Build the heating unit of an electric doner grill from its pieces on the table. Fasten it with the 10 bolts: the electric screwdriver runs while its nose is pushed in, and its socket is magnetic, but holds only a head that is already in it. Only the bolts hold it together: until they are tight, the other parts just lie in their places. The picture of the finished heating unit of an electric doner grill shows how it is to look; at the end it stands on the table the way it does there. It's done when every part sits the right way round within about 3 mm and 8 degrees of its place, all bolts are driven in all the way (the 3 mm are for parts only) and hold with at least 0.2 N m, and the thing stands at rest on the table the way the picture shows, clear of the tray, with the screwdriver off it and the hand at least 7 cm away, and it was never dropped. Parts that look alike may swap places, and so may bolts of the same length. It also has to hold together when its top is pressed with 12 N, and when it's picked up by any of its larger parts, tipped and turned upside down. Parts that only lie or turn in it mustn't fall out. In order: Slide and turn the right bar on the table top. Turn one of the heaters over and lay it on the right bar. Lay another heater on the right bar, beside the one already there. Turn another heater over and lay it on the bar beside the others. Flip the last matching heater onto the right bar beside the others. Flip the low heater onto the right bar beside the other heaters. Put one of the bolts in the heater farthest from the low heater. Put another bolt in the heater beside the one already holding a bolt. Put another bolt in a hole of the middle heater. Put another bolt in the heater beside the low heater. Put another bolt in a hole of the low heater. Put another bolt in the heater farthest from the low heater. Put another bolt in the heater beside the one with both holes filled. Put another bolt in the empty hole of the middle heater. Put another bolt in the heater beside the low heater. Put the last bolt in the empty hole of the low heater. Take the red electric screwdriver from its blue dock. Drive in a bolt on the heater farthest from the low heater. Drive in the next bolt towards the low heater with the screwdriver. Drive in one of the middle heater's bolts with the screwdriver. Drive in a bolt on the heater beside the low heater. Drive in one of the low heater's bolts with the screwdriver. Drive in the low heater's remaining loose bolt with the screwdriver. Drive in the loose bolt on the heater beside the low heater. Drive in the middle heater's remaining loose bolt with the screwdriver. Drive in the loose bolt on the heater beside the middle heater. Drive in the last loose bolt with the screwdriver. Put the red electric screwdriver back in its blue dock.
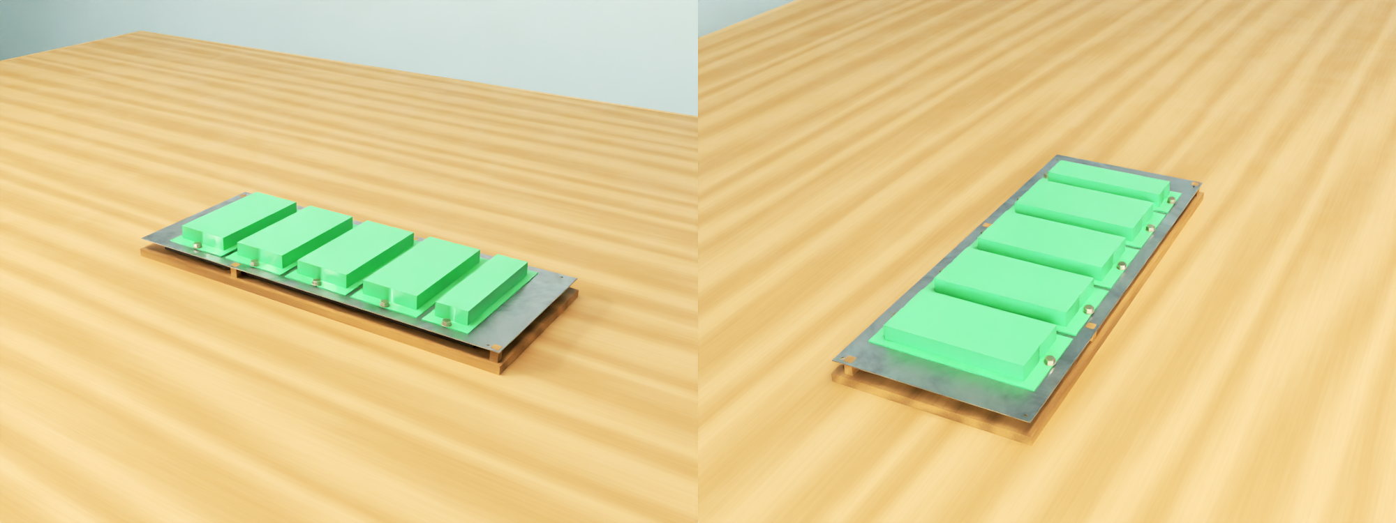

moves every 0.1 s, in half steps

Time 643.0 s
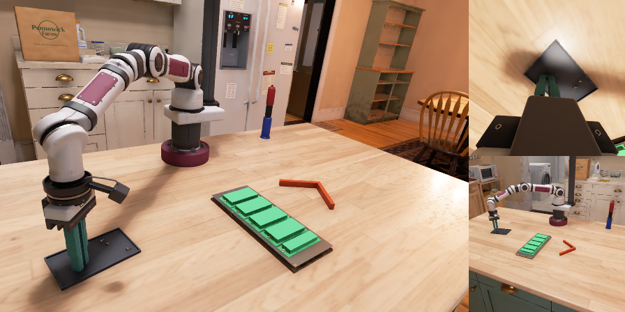C523 R440601352499600499510501600006

R512498514502536500500
R512500516502536500500
R510498514500536500500
R510502516500536498500
R512506514500536498500
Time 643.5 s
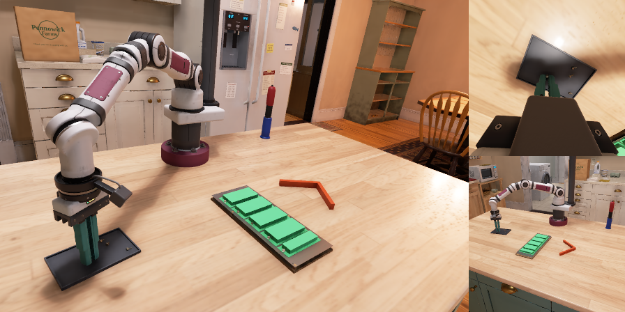C523 R442601356500600500541500591006

R509508510502528500500
R503508505
R500506502500504500500
R500504500500500500514
R500502500500500500504
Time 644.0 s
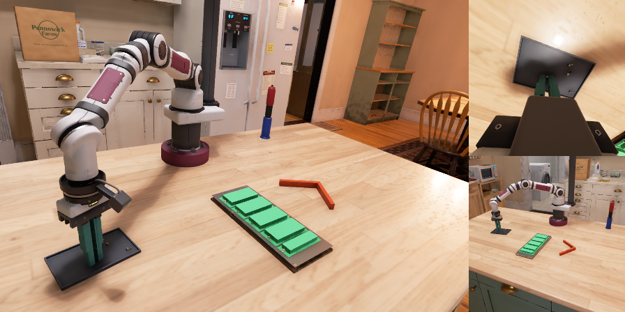C523 R443603357500600501549499587013

hold
hold
hold
R500500500497500495500
R500498500493500487500
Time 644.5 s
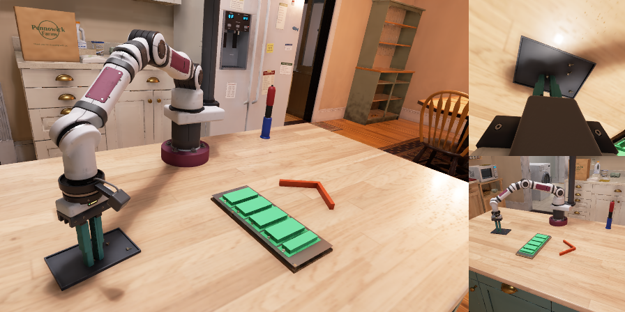C523 R443603356502600499549500587010

R500496500489500480500
R500496502488500476500
R500496500486500475500
R500498500485500473500
R500498500484500469500
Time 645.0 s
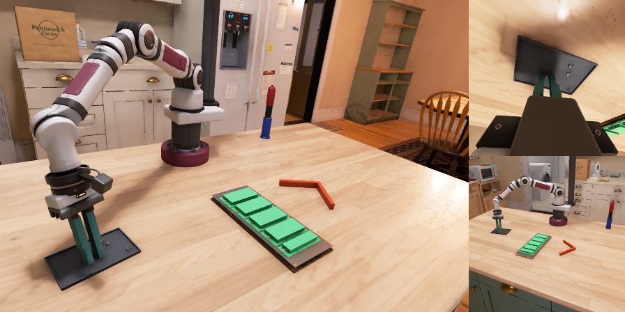C523 R443602356524596487549500587010

R500496500482500469500
R500496500482500467500
R498498500482500467500
R498498500482500467500
R500498500482500467500
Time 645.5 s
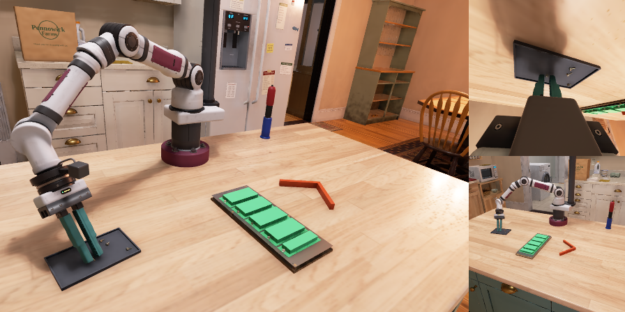C523 R444601356550582472549500587010

R500498500482500467500
R500498500482500467500
R498498500482500469500
R498498500485500471500
R499500502485500471500
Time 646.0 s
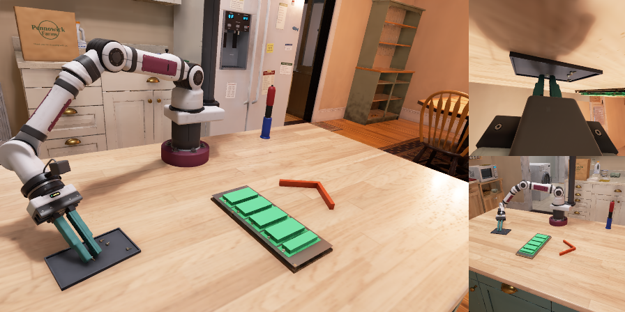C523 R443600356570560461549499587010

R500500502485500473500
R498500500486500475500
R500500500486500477500
R500500500490500484500
R500500500
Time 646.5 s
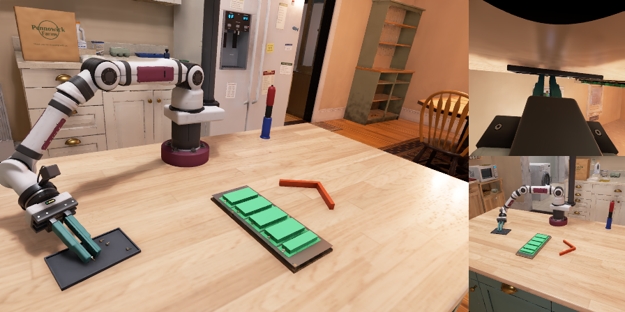C523 R443600356579542456549500587010

hold
hold
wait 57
R498502500
R496504501
R498504500
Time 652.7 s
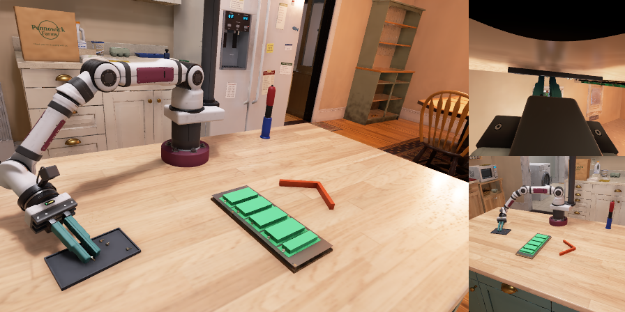C523 R443600357579542456549500587010

R500504500500500500490
hold
hold
hold
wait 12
R502500501
